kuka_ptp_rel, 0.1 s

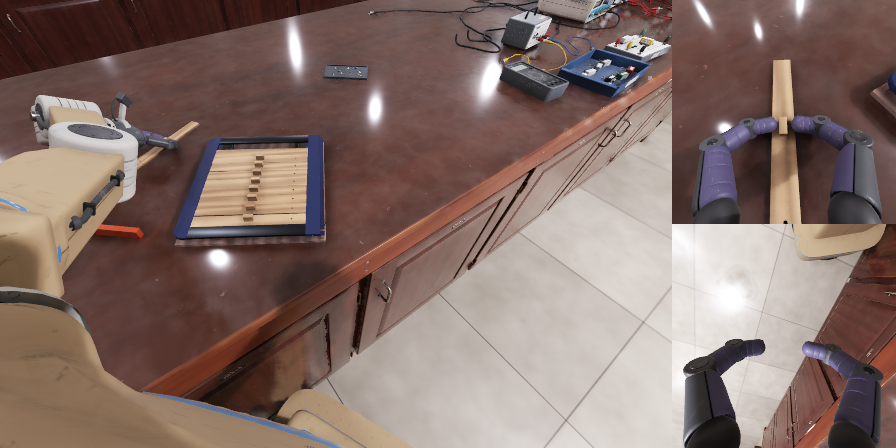R joints 140 39 -128 92 -84 34 53, 414 -366 175, 0 0 -100, 17 99 0, 39, tips 0 -28 130, 0 27 131. L joints 66 35 85 43 27 -75 -21, 484 729 8, 79 3 -62, 4 -100 0, 15, tips 0 16 130, 0 -15 130. Torso joints 359. Base. Head 28 50. Camera 106 37 463, 56 30 -77, 47 -88 0

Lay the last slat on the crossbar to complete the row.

R: GRIP(38.7)
L: GRIP(5.1)
